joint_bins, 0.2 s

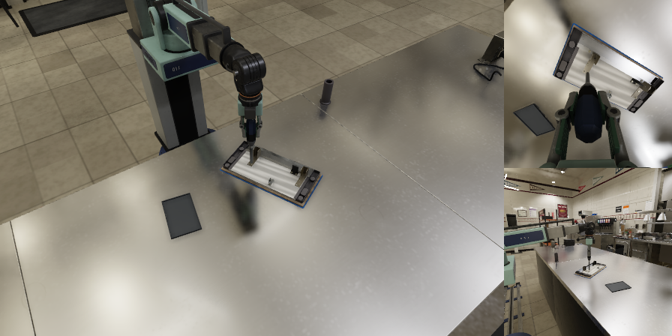R joints 4 98 94 94 1 -99 -151, 688 -45 934, -1 2 -100, 55 83 1, 30. Torso joints 580. Base. Camera 1359 -471 1647, -56 36 -74, 55 84 -1

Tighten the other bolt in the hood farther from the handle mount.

128 127 128 128 128 129 128 1 128 128 128 128
